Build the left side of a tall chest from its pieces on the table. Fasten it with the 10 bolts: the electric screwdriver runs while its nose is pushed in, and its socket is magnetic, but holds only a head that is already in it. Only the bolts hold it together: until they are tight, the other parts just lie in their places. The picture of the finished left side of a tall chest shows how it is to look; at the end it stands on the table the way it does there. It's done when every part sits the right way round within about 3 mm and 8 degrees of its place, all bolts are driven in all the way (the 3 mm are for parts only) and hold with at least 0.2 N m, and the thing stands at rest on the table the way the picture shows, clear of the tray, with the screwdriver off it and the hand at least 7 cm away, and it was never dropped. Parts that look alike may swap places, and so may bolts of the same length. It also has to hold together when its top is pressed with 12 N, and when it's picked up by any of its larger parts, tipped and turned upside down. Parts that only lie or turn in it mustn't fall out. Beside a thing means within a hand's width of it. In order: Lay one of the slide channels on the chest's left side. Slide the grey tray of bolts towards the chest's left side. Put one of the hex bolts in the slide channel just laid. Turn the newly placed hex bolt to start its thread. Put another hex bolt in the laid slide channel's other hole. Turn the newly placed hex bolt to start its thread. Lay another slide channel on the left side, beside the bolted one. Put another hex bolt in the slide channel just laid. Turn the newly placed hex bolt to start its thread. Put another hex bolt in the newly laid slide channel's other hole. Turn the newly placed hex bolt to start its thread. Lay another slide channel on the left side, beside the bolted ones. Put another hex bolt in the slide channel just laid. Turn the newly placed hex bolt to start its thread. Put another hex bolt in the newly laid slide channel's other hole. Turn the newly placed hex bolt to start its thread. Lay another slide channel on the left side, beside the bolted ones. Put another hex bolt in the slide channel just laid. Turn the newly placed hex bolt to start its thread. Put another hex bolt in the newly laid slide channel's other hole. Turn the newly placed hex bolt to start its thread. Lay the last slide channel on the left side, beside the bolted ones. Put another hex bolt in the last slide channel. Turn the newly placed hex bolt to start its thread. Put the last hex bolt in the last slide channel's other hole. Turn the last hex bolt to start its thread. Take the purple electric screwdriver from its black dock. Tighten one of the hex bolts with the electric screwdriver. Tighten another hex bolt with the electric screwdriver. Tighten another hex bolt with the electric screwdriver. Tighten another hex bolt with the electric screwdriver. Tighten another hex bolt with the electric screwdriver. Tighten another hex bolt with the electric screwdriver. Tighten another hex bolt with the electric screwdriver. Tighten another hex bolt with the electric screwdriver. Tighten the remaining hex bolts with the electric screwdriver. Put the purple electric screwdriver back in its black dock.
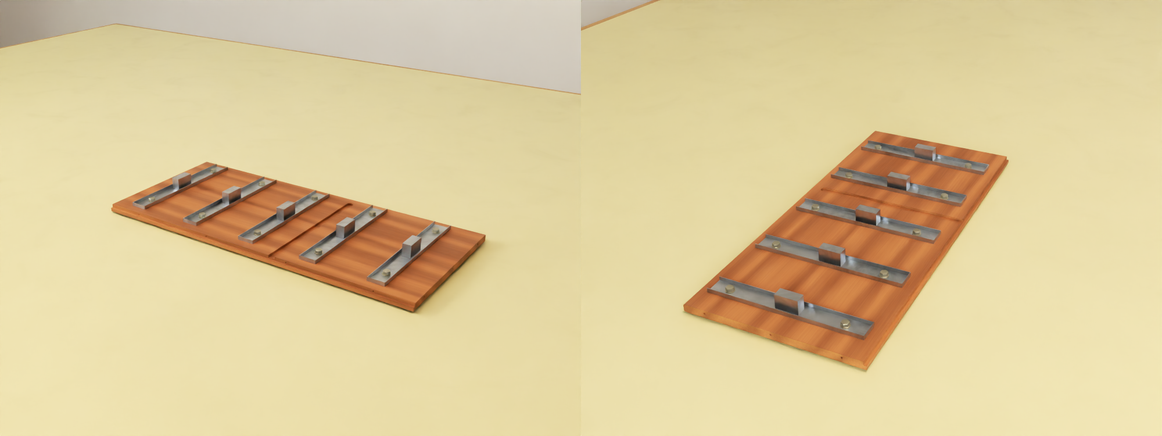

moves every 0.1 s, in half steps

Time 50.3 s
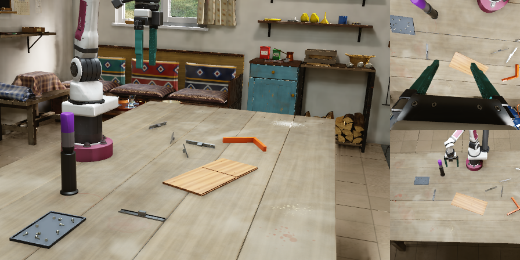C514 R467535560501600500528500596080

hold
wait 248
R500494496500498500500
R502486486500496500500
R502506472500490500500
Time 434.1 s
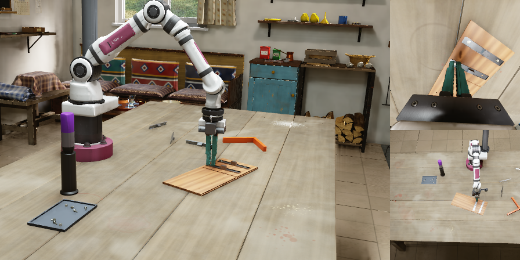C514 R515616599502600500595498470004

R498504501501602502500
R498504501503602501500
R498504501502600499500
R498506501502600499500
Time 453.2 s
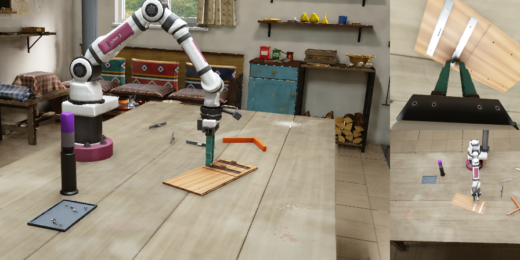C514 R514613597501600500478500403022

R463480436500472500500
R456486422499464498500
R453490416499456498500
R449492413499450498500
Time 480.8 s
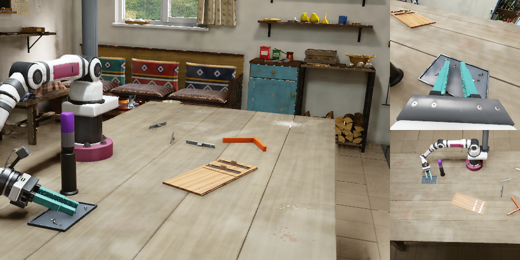C514 R432616505592539505505500400026

R500500500498500501500
R500498500489496510500
R500498500479490524500
R500498500468482539500
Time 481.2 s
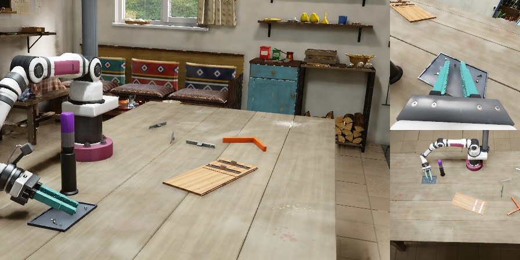C514 R432615505588548504509492401026

R501500502460472549500
R498498501456464556500
R498498501459458561500
R498498501463452564500
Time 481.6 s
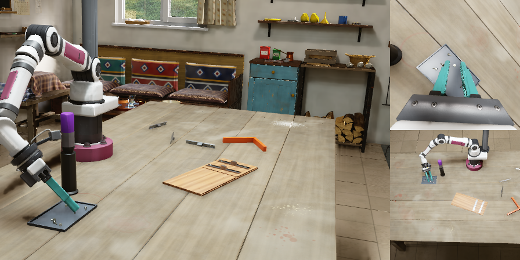C514 R432615505560580503541472413026

R498498501467448564500
R497498499476448559500
R499498498483452556500
R499498498488460547500
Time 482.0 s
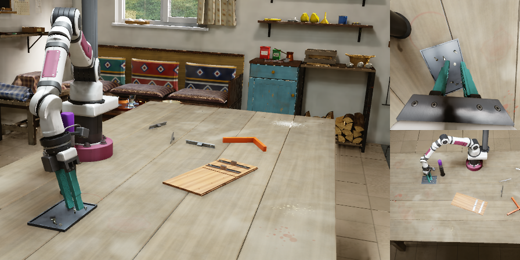C514 R431615505519598500580485442026

R499498498494468537500
R499500498498480523500
hold
hold
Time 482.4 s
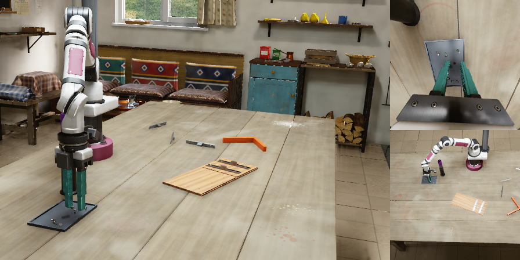C514 R431614504501600499590499456026

hold
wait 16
R500500500501500502488
R498502501
R498504501
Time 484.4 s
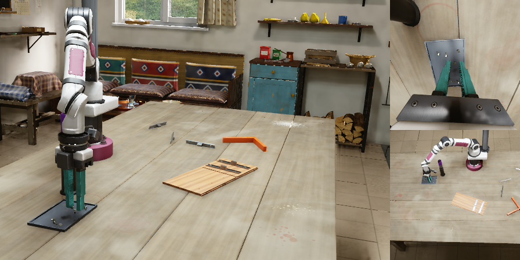C514 R431615504500600499589499455014

R499506498
R499504498
hold
hold
hold
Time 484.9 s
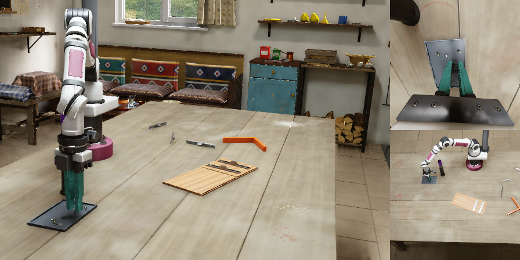C514 R431615504500600499589499455014

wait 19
R501502502
hold
R500500500
hold
hold
hold
hold
hold
hold
hold
hold
hold
hold
hold
hold
hold
hold
hold
hold
hold
R500500500500500500486
hold
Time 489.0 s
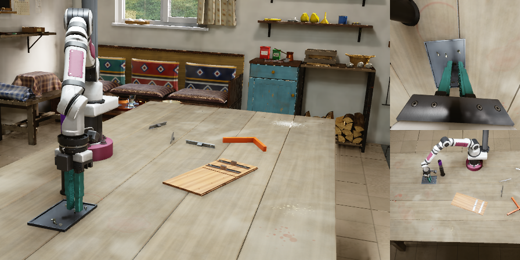C514 R431616504500600499589499455014

hold
hold
hold
hold
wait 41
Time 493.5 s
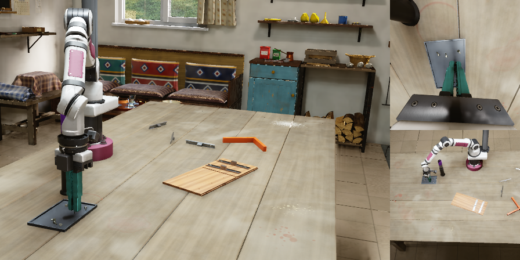C514 R431616504500600499589499455004

R504490503500496500500
R512472510500490500500
R527464522500476500500
R552468541500456500500
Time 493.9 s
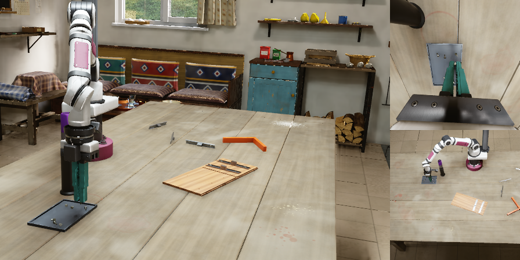C514 R435610508500600498595499468004

R568478555502438499500
R575484563502424499500
R574488566502416499500
R574490566503412501500
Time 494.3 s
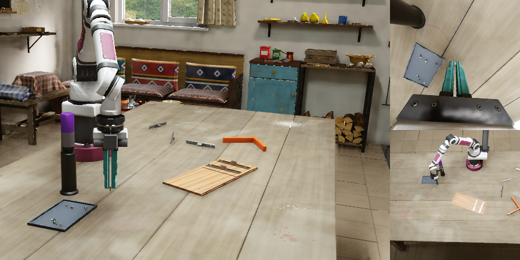C514 R452606521500600498597500526004

R572494562503410501500
R569496557502408499500
R565498552504408498500
R562498552504408498500
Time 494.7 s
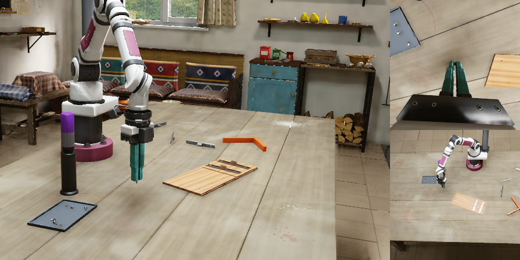C514 R467606533500600500558500582004

R562498552502408499500
R562500552502408499500
R561502550502410499500
R561502550502410499500
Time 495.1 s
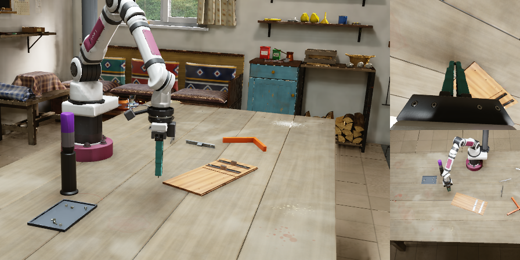C514 R480605544500600500492500600004

R560502552501408497500
R560500552501408497500
R562500552502408499500
R563500553502408499500
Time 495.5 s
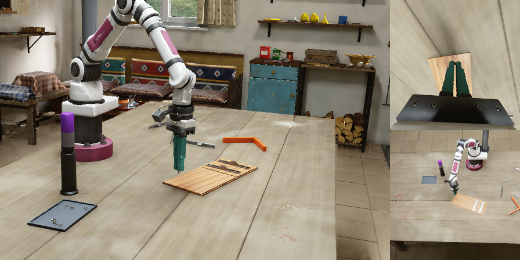C514 R494605556499600500430499572004

R565500552502408499500
R567502553502408499500
R568502555502410499500
R572504558501410497500
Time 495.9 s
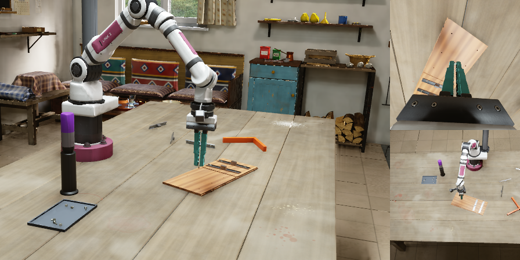C514 R508606568499600500401499511004

R575506560503410496500
R578506566504410498500
R576508567502418499500
R571512560501430497500
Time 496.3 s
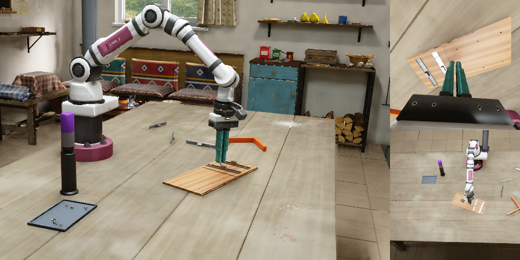C514 R524607582498600499414498449004

R558518549501446497500
R540528534501460497500
R521528519501474497500
R508516507
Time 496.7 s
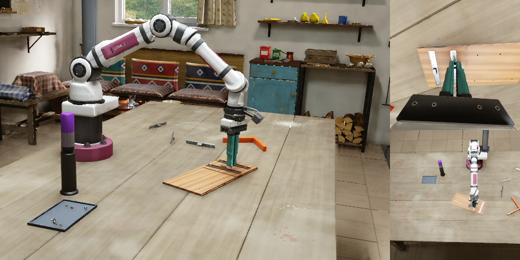C514 R531612588499600499430499428004

R504504503502498499500
hold
hold
hold
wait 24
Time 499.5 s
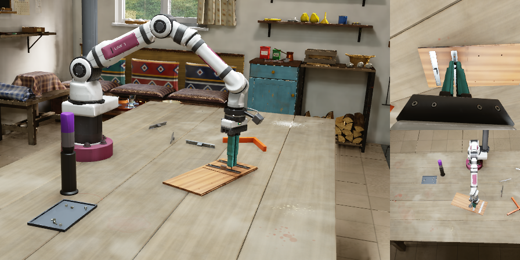C514 R531612589500600500430500428004

R504500496
R510502493
R512504492
R512504492
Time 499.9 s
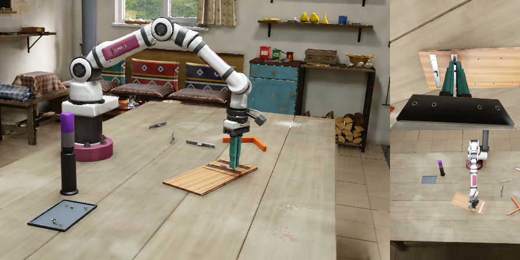C514 R533613587499600500430500428004

R508504494
R505504497
hold
hold
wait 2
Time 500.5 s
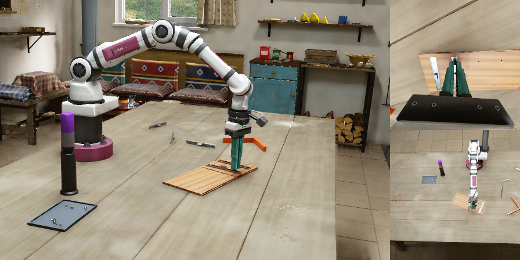C514 R534613587500600500430500428004

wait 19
R500502500
R501504502
R501506502
R500506500
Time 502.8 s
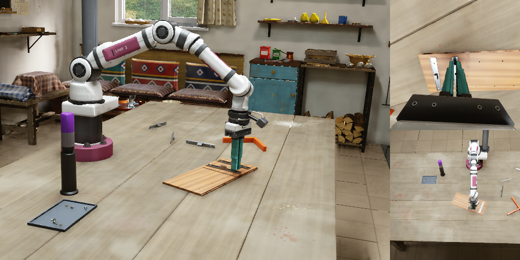C514 R534614587500600500430500428004

hold
R500500500
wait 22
R499502498
hold
R497504499
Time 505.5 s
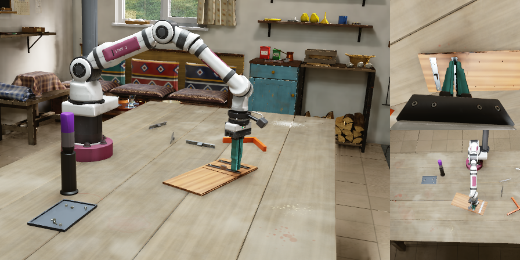C514 R534614587500600500430500428004

R497502499
R496502497
hold
R499502498
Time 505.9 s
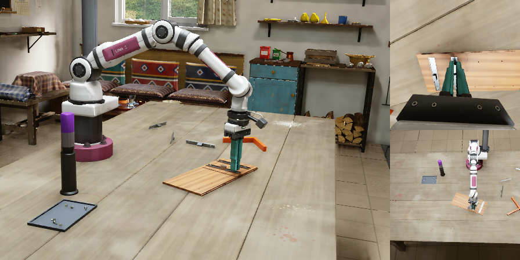C514 R534615586500600500430500428004

hold
R497502499
hold
R500502500
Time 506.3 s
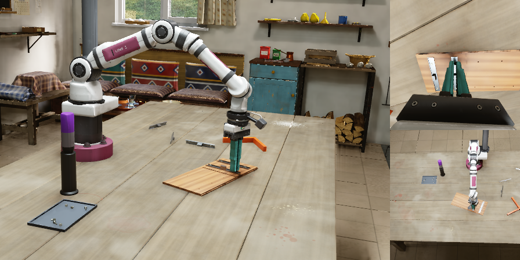C514 R534615586500600500430500428004

R500502500
R500502500
R500502500
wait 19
R500502500
R501504502
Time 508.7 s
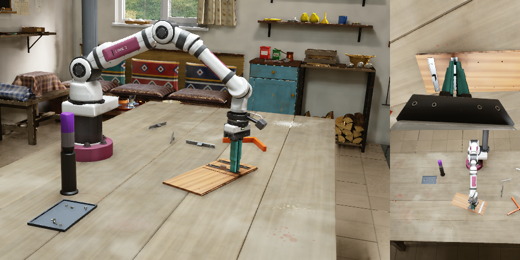C514 R534615586500600500430500428004

hold
hold
R499504503
R498504501
R498504501500500500500
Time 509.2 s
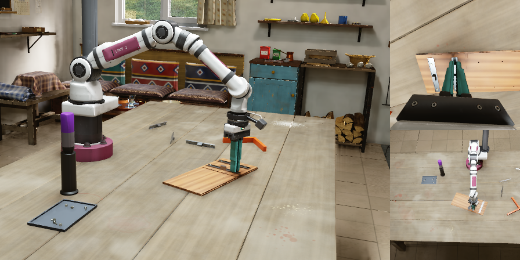C514 R534615586500600500430500428004

R497504499
hold
R499506498
R500504500
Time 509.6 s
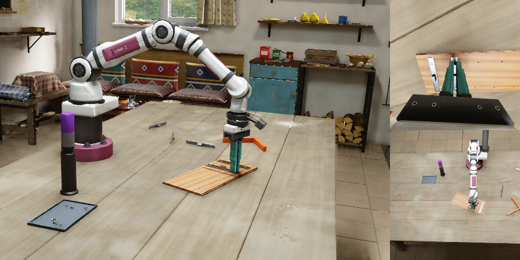C514 R534615586500600500430500428005

R502504499
R503504501
hold
hold
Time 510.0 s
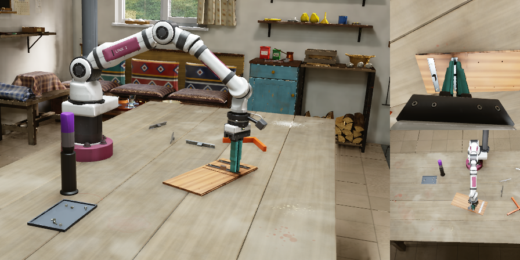C514 R534616586499600500430499428004

hold
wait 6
R501504502499518498500
R501504502499560498500
R500504500502592499500
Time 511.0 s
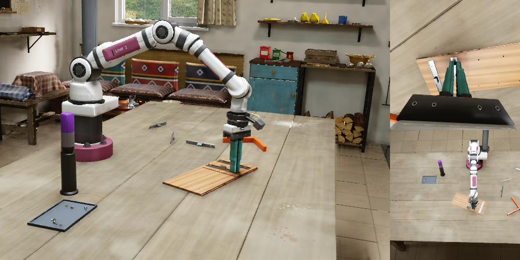C514 R534616586500600499417499444004

R500504500502604499500
R500504500500604500500
R500504500500604500500
R500504500501606502500
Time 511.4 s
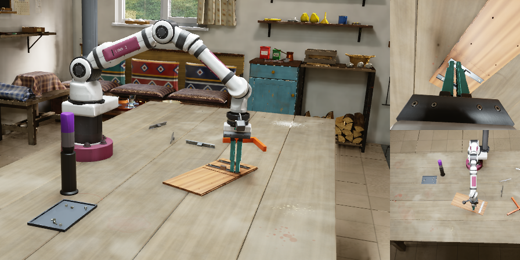C514 R534616586500600500402500519004

R500504500501604502500
R500504500500604500500
R500504500500606500500
R500504500500604500500
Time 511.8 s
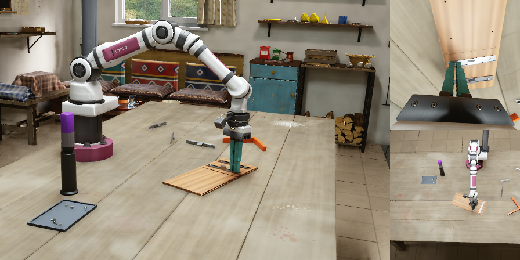C514 R534616585500600500444500583004

R500504500500604500500
R501504502500606500500
R501504502500606500500
R500504500500604500500
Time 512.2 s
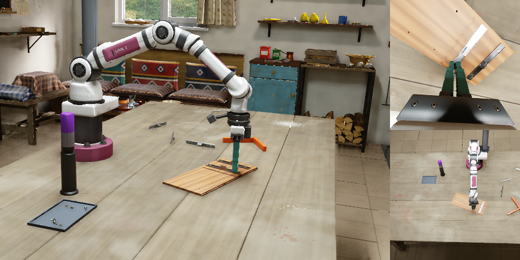C514 R534616585500600500520500598004

R500504500502604499500
R500504500502604499500
R500504500500604500500
R501504502500606500500
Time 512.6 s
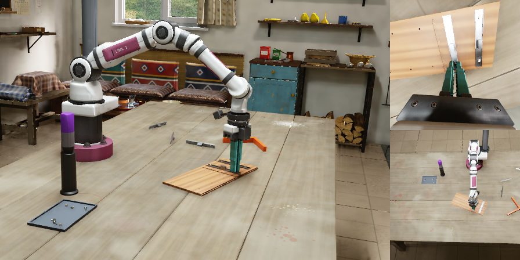C514 R534616585500600500577500563004

R501504502500606500500
R501504502500604500500
R500504500500604500500
R500504500502604499500
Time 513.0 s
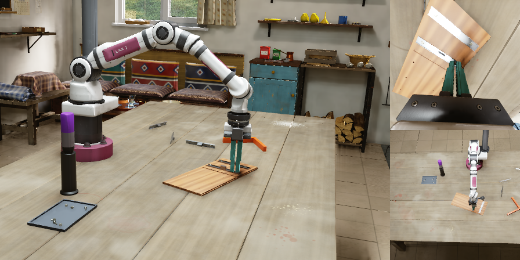C514 R533616585500600499598500480004

R500504500501604497500
R500504500500606500500
R500504500500606500500
R500504500500604500500
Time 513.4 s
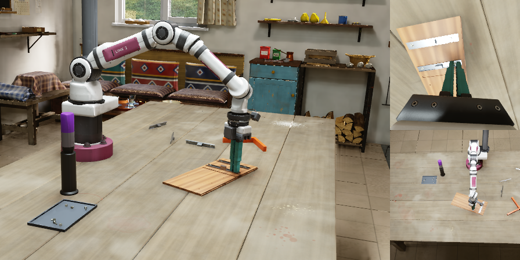C514 R533616585500600500554500416004

R500504500500604500500
R500504500498606501500
R500504500498606501500
R500504500500584500500
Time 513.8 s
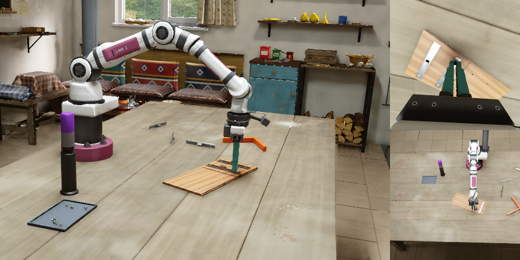C514 R533616586499600500479500402004

R500504500500544500500
hold
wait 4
R500502500
R500500500500500500514
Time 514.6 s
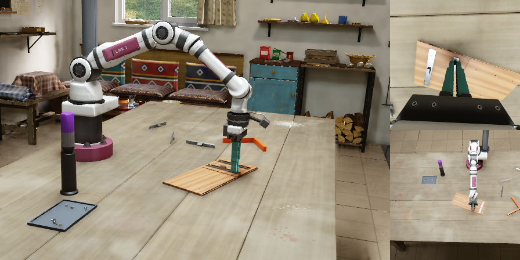C514 R534616586499600500460500408004

R500498500500500500507
hold
hold
R500500500500498500500
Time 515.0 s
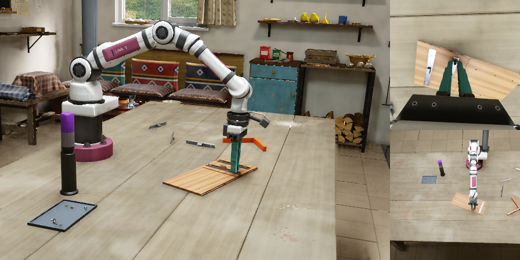C514 R534615586499600500460500408011

R500500500500462500500
R500498500500418500500
R502498499500396500500
R502500499500392500500
